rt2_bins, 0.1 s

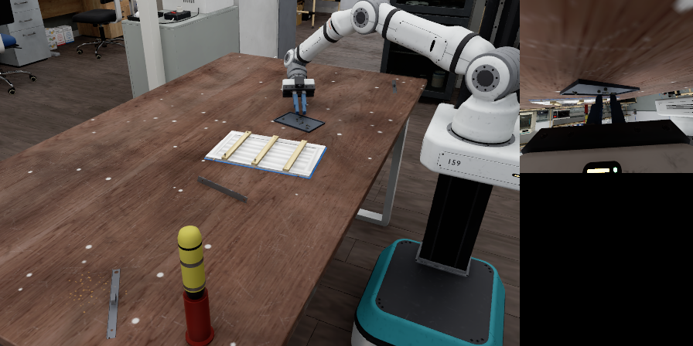R -51 -556 31, 73 43 -53, -50 86 0, 13. Base. Camera 1252 -32 603, -76 -40 -51, -46 89 0

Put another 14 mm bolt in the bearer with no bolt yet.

0 128 128 126 128 128 128 224 128 128 128
